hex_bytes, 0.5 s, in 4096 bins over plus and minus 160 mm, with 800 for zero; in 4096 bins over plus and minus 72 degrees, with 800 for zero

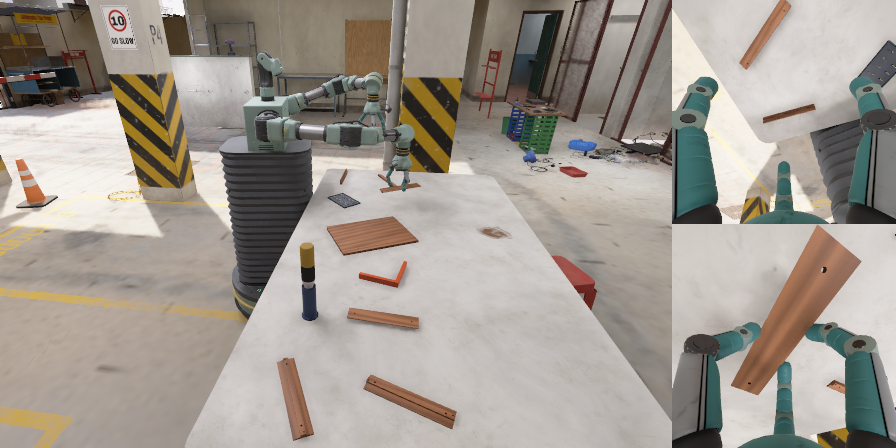R 298 607 1534, 1 100 0, -35 1 94, 54, tips 0 -37 147, 30 18 147, -29 17 146. L 184 423 1832, 0 100 0, 3 0 -100, 142, tips 0 82 147, 71 -41 147, -71 -41 147. Base. Camera 702, 0 47 88, 100 0 0

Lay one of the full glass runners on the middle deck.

8C26E881D8008038F8BA5800800800800800800800800800800800800800800800000800800800800800800800800800800800800
